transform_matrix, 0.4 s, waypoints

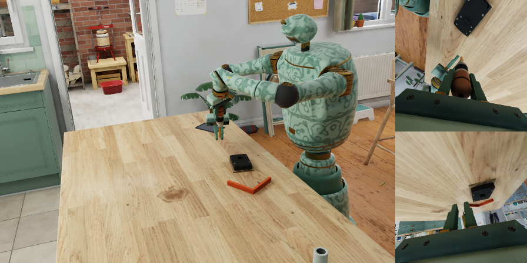R 508 -75 854, 20 71 -68, -96 27 0, 15. L 532 10 1003, -11 -43 -90, 95 21 -21, 34. Base. Camera 1096 1550 1566, -26 -89 -37, -95 31 -6
right matrix: -0.178 -0.964 0.197 0.508 -0.655 0.265 0.708 -0.075 -0.735 -0.003 -0.678 0.854; gripper: 0.015
left matrix: -0.277 0.955 -0.110 0.532 0.880 0.206 -0.428 0.010 -0.386 -0.215 -0.897 1.003; gripper: 0.034
base: 0.000 0.000 0.000

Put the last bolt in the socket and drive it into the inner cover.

right matrix: -0.164 -0.979 0.123 0.478 -0.871 0.202 0.448 -0.168 -0.463 -0.033 -0.886 0.928
left matrix: -0.255 0.967 -0.016 0.489 0.962 0.251 -0.111 0.107 -0.103 -0.043 -0.994 0.990; gripper: 0.000
